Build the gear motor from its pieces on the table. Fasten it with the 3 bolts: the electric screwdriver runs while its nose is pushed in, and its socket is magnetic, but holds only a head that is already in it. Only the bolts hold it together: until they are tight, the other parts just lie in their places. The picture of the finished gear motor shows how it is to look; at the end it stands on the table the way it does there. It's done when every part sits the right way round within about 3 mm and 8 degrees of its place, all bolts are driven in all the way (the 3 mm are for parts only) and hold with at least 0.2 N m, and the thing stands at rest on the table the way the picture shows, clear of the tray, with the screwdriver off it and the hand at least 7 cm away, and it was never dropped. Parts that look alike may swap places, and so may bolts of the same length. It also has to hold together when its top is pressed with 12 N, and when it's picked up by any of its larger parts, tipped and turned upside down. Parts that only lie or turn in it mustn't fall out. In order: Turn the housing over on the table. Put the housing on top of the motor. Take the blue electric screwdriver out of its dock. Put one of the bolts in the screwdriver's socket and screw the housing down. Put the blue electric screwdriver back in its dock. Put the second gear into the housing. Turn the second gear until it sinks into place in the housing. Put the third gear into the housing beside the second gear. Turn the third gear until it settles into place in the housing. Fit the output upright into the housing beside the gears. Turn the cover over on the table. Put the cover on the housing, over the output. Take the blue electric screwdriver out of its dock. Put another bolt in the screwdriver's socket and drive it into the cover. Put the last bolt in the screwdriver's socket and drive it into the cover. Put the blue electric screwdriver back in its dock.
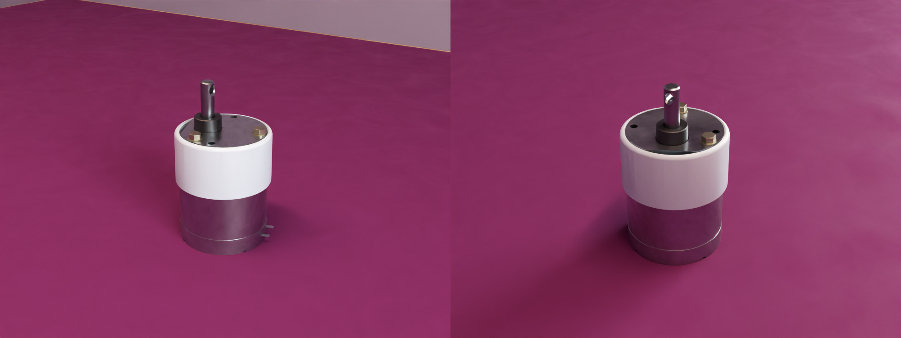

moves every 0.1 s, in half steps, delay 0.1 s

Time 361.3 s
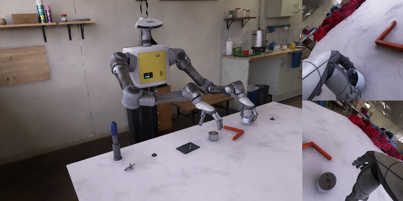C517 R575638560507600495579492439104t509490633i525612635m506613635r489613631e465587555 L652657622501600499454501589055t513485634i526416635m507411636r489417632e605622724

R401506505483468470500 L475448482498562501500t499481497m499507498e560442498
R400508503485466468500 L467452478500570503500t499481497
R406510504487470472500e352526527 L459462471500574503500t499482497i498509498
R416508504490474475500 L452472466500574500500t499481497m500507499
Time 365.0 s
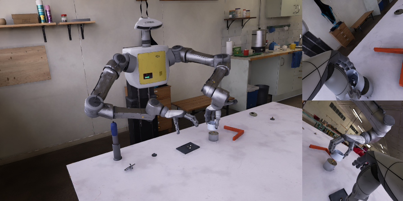C517 R543640561545588487585453476104t509490633i525612635m506613635r489613631e412599563 L585642572499600500517500401055t513485634i525416636m506412636r489417631e608558622

L506494501t497481497
L505496503t497481497e491490492
Lt497481497
Lt497481497
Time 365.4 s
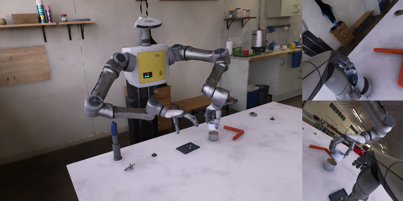C517 R543640561545588487585453476104t509490633i525612635m506613635r489613631e412598563 L586641571499600500518500402055t513485634i525416636m506412636r489417631e606550619

Lt497481497
Lt497481497
L500500503t497481497
L500502503t497481497
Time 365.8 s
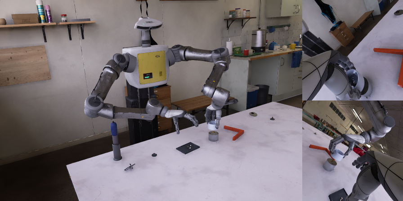C517 R543640561545588487585453476104t509490633i525612635m506613635r489613631e412599563 L586641571500600500518500402055t513485634i525416636m506412636r489417631e606550619

L500508503t497481497
L500516503t497481497
L500520503t497481497
L498516504t497481497
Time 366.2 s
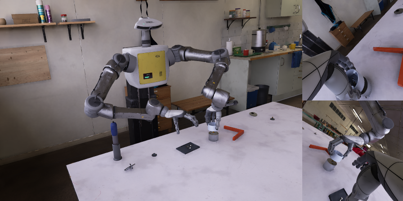C517 R543640561545588487585453476104t509490633i525612635m506613635r489613631e412599563 L586644571499600500518500402055t513485634i525416636m506412636r489417631e605551619

L498508504t497481497
Lt497481497
Lt497481497
Lt497481497
Lt497481497
Lt497481497m501507499
Lt497481497
Lt496481497
Lt496481497
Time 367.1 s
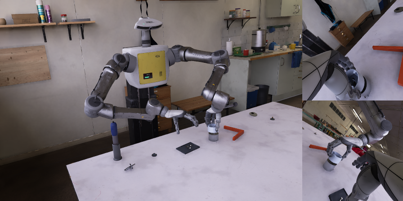C517 R543640561545588487585453476104t509490633i525612635m506613635r489613631e412599563 L586646572499600500518500402055t513485634i525416636m507412636r489417631e605553619

Lt496481497
Lt496481497
Lt496481497
Lt496481497
Lt496481497
Lt496481497
Lt496481497
Lt496481497
Lt496481497
Lt496481497
Lt496481497
Lt496481497
Lt496481497
Lt496481497
Lt496481497m499507499
Lt496481497
Lt496481497
Lt496481497
Lt496481497
Lt496481497
Lt496481497
Lt496481497
Lt496481497
Lt496481497
Lt496481497
Lt496481497
Lt496481497
Lt496481497
Lt496481497
Lt496481497
Lt496481497m501507499
Lt496481497
Lt496481497
Lt496481497
Lt496481497
Lt496481497
Lt496481497
Lt496481497
Lt496481497
Lt496481497
L501500502t496481497
L501502502500502500500t496481497
L501506502t496481497
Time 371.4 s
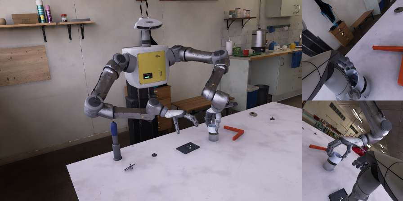C517 R543640561545588487585453476104t509490633i525612635m506613635r489613631e412599563 L586646571499600500518500402055t513485634i525416636m507412636r489417631e605553619

L501508502503502500500t496481497
L501508502t496481497
L501506502t496481497
Lt496481497
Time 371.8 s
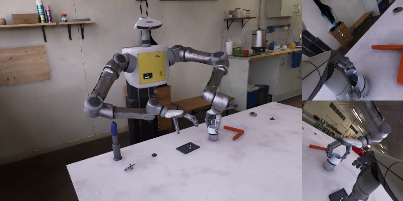C517 R543640561545588487585453476104t509490633i525612635m506613635r489613631e412599563 L586647571499600501517501401055t513485634i525416636m507412636r489417631e604555618

L503502503t496481497m499506499
Lt495481497
L500500503t495481497
Lt495481497m500507499
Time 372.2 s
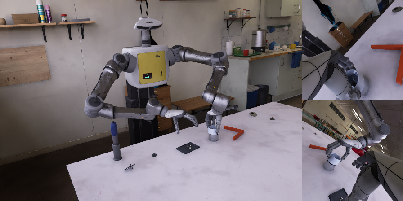C517 R543640561545588487585453476104t509490633i525612635m506613635r489613631e412599563 L586648571499600501517501401055t513485634i525416636m506412636r489417631e604556618

L498498504t495481497
L499500506t495481497
Lt495481497
Lt495481497
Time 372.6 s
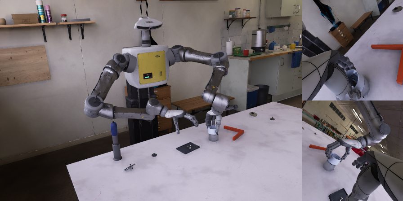C517 R543640561545588487585453476104t509490633i525612635m506613635r489613631e412599563 L586649571499600501517501401055t513485634i525416636m506412636r489417631e604556618

Lt495481497
Lt495481497
Lt495481497m500506499
Lt495481497
Lt495481497
L503500503t495481497
Lt495481497
Lt495481497
L500500503t495481497
Lt495481497
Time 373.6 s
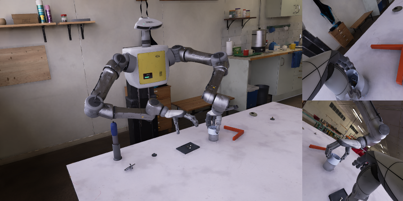C517 R543640561545588487585453476104t509490633i525612635m506613635r489613631e412599563 L586649571499600501517501401055t513485634i525416636m506412636r489417631e604556618

Lt495481497
Lt495481497
L498498501t495481497
Lt495481497
Lt495482497
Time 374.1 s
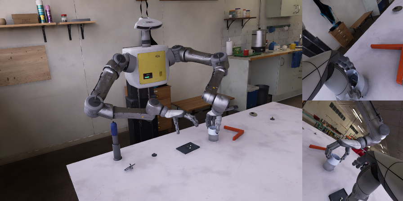C517 R543640561545588487585453476104t509490633i525612635m506613635r489613631e412599563 L586649571499600501517501401055t513485634i525416636m506412636r489417631e604556618

L501500502t495482497
L500502503t495482497
L500502503t495481497
Lt495481497
Lt495481497
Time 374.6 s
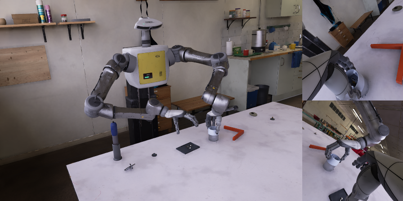C517 R543640561545588487585453476104t509490633i525612635m506613635r489613631e412599563 L586650571499600501517501401055t513485634i525416636m507412636r489417631e603557618

Lt494481497
Lt494481497
Lt494481497
Lt494481497
Lt494481497
Lt494481497
Lt494481497
Lt494481497
Lt494481497
Lt494482497
Lt494482497
Lt494481497
Lt494481497
Lt494481497
Lt494481497
Lt494481497
Lt494481497
Lt494481497
Lt494481497
Lt494482497
Lt494482497
Lt494481497
Lt494481497
Lt494481497m501506499
Lt493481497
Lt493481497
Lt493482497
Lt493482497
Lt493482497
Lt493481497m500506499
Lt493481497
Lt493481497
Lt493482497
Lt493482497
Lt493482497
Lt493481497
Lt493481497
Lt494484498i500507499
Lt497493500i500503500m500502500r500501500
Lt500501500i499500500m500499500r500499500
Li499499500
Li500499500m500499500r500499500
Lt500501500i500499500m500499500r500499500
Lt500502500i500498500m500498500r500497500
Lt499506500i500492500m500494500r500492500
Lt499508500i500489500m500492500r500488500
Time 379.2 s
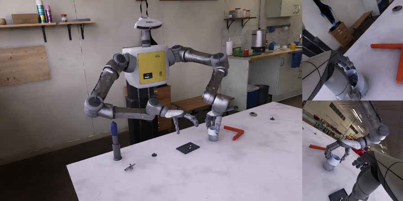C517 R543640561545588487585453476104t509490633i525612635m506613635r489613631e412599563 L586650571499600501517501401061t512488634i525413636m507409636r489414632e603557618

Lt499509500i500488500m500490500r500487500
Lt499507500i499492500r500491500
Lm500497500
hold
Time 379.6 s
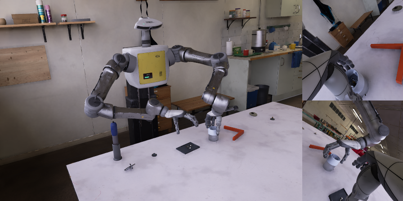C517 R543640561545588487585453476104t509490633i525612635m506613635r489613631e412599563 L586650571499600501517501401083t511499634i525400636m507398636r489400632e603557618

L500490503
L501480502e496486495
L503464503
L501452504
L501452504
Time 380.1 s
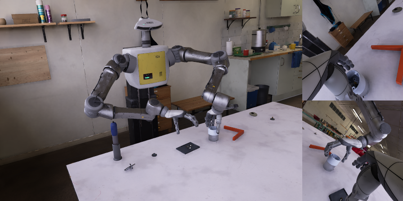C517 R543640561545588487585453476104t509490633i525612635m506613635r489613631e412599563 L586646571499600501517501401084t510499634i525400636m507399636r489399632e604554618

L500466503
L500480503
hold
hold
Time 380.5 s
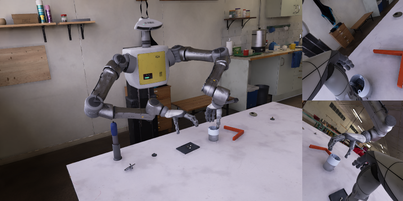C517 R543640561545588487585453476104t509490633i525612635m506613635r489613631e412599563 L586639571499600501517501401084t510499634i525400636m507399636r489399632e606549619

hold
hold
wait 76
R491498502497500503500
R480496501492502506500t500501500i500499500m500499500r500499500
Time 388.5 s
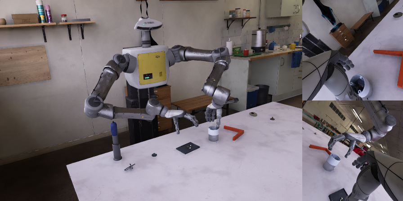C517 R543640561545588487585453476104t509490633i525612635m506613635r489613631e412599563 L586639571499600501517501401084t510499634i525400636m507399636r489399632e606549619

R460496499484506513500t500504501i500498501
R441496496477508519500t500510502i500495501m500496500r500498500
R420496493469510525500t500501500i500499500m500498500
R407494493463512527500t500499500i500499500m500499500e463460496
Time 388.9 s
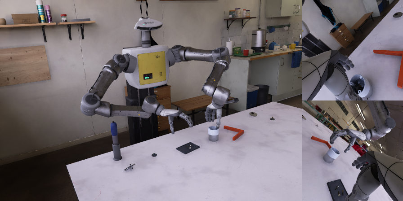C517 R533640559536590474588459478097t510496635i525609636m506610635r489612631e408595562 L586639571499600501517501401084t510499634i525400636m507399636r489399632e606549619

R400494493461514531500m500499500r500498500
R400494493459516533500t500500499i500499500r500499500
R401496492459516533500t500503500r500497500
R401498495461514534500t500509501i500495501m500498500r500497500e473488511
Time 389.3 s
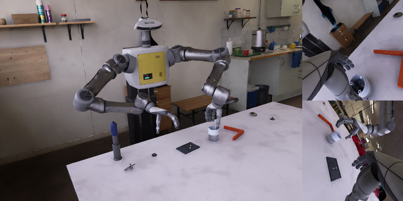C517 R511638556514584447593471478099t509494634i525608636m506609635r489610631e399588562 L586639571499600501517501401084t510499634i525400636m507399636r489399632e606549619

R403498494461514534500t500517502i500490501m500494500
R404496492461516534500t500520502i499488502m500493501r500497500
R404498492461516534500t500517501i499490501m500494501r500498500e480502513
R403500491461516534500t498489498i500505499m500500499r500499500
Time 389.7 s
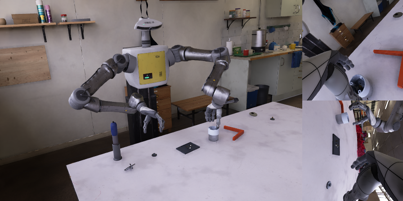C517 R490637553490567426596486474073t512511636i524598637m506603636r489606631e393587566 L586639571499600501517501401084t510499634i525400636m507399636r489399632e606549619

R403500491461516534500m500502499r500499500
R401502492461516534500t498485497i501507498m500502499r500499500e477506519
R401502492461516534500t499495499
R399502489461516534500r500499500
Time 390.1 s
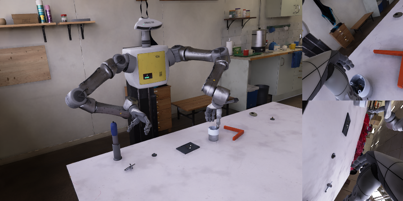C517 R469636550469540414594500466088t510499634i525603636m506604635r489605631e387587570 L586639571499600501517501401084t510499634i525400636m507399636r489399632e606549619

R407502490464514532500e475496517
R417500490469512528500
R440498492476510522500
R461498496486508514500
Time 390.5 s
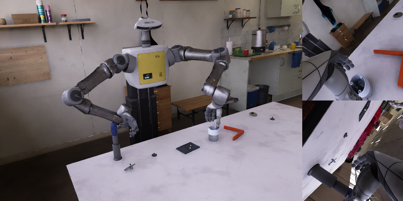C517 R450635547456512411590509457089t510498634i525603635m506604635r489604631e381586574 L586639571499600501517501401084t510499634i525400636m507399636r489399632e606549619

R480498501493504508500
Re495506507
R500498503498500501500
hold
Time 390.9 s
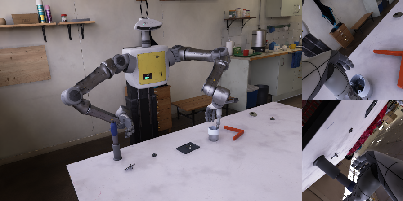C517 R446635547454505411588512455089t510498634i525603635m506604635r489604631e379586576 L586639571499600501517501401084t510499634i525400636m507399636r489399632e606549619

R501498502
hold
R503500503
R511502507502498499500
R525508508503496497500e502524512
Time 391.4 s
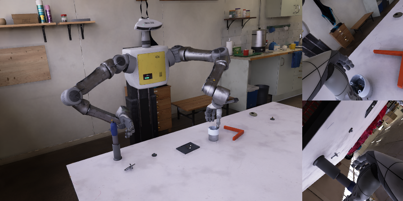C517 R447635547454505411588511455089t510498634i525603635m506604635r489604631e379586576 L586639571499600501517501401084t510499634i525400636m507399636r489399632e606549619

R540512514506494495500e499540524
R551514518507490492500e498552535
R560512521507488489500e498562545
R562510520507488489500e496570559
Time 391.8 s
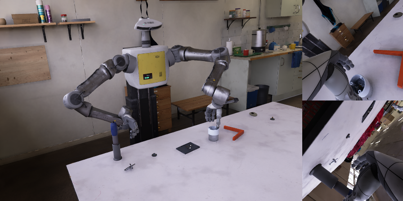C517 R454638549458510410591510459089t510498634i525603635m506604635r489604631e379594581 L586639571499600501517501401084t510499634i525400636m507399636r489399632e606549619

R557504516505490491500e493574575
R544498511502492490500e489574588
R528492503499494493500e486570601
R507488497496498495500e485562612
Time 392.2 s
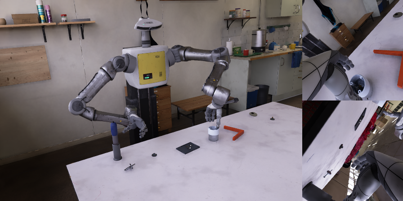C517 R466639552464517408593505464089t510498634i525603635m506604635r489604631e378609595 L586639571499600501517501401084t510499634i525400636m507399636r489399632e606549619

R486486488494502499500e487552618
R465486485493506503500e488542620
R449488484491508508500e489530617
R439490488490508510500e490520608
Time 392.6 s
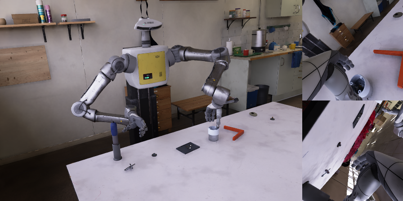C517 R464637549462515409593504462089t510498634i525603635m506604635r489604631e375621619 L586639572499600501517501401084t510499634i525400636m507399636r489399632e606549619

R436492490492508512500e494512595
R439494495493508513500e496508578
R452494498494508512500e500504557
R469496499
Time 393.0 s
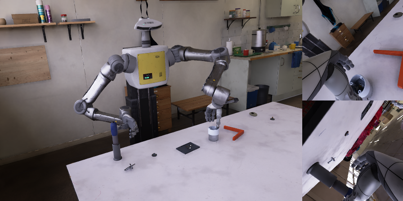C517 R451635547456507411590509457089t510498634i525603635m506604635r489604631e373623639 L586639572499600501517501401084t510499634i525400636m507399636r489399632e606549619

Re503502513
R497500503498502501500
R500500503
hold
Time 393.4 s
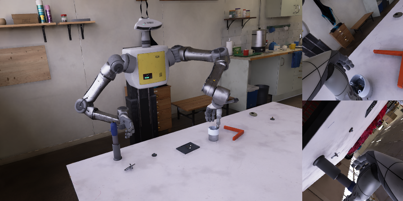C517 R446635546454505412588511454089t510498634i525603635m506604635r489604631e373623644 L586639571499600501517501401084t510499634i525400636m507399636r489399632e606549619

hold
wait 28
R500498500
R497498490
R491496476
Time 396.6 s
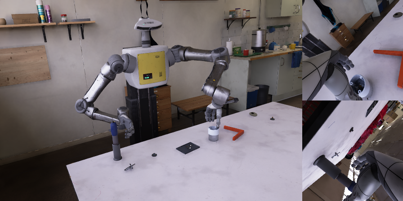C517 R446635546453505412588511454089t510498634i525603635m506604635r489604631e373624644 L586639571499600501517501401084t510499634i525400636m507399636r489399632e606549619

R486496460
R483498447
R481500444500498500500
R476500445
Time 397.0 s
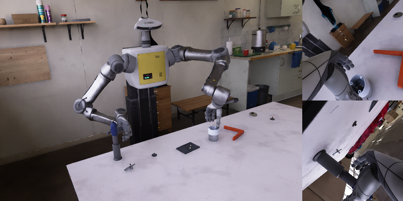C517 R443635537453504412588512454089t510498634i525603635m506604635r489604631e372623639 L586639571499600501517501401084t510499634i525400636m507399636r489399632e606549619

R473500447
R473498450e490482465
R475500456
R479500461
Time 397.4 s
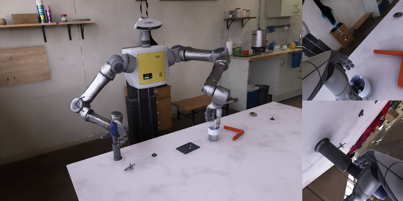C517 R438636525454504411588512455089t510498634i525603635m506604635r489604631e370619633 L586639571499600501517501401084t510499634i525400636m507399636r489399632e606549619

R483500473
R488498482
R492498491
R496498495
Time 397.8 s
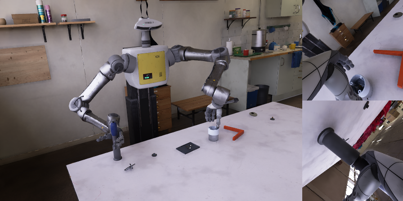C517 R434636519454505411588511455089t510498634i525603635m506604635r489604631e369617629 L586639571499600501517501401084t510499634i525400636m507399636r489399632e606549619

hold
hold
hold
hold
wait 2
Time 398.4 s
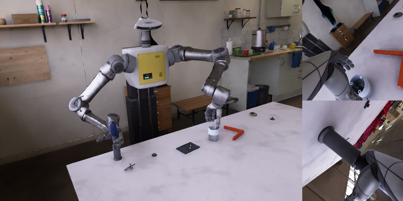C517 R434636519454505411588511455089t510498634i525603635m506604635r489604631e369617629 L586639571499600501517501401084t510499634i525400636m507399636r489399632e606549619

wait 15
Ri500499500
Rt502511501i499479498m500490499r500497500
Rt506535498i498448479m499461487r499476497
Rt511558487i497444451m499445462r500442473
Rt511558479i498466438m500452442r500440446
Ri499491458m500477448r503464438
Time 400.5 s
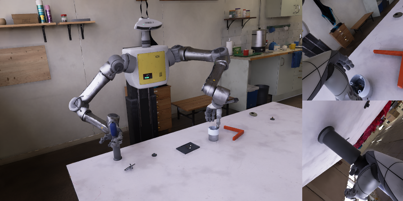C517 R434636519454505411588511455013t515530633i523553615m506566621r487577627e369617629 L586639571499600501517501401084t510499634i525400636m507399636r489399632e606549619

Rt504518488i500502480
Rt502509491i500502491m500500489r500501483
Ri500502491m500503494r500503488
Rt501506495i501503492m500503493r499505487
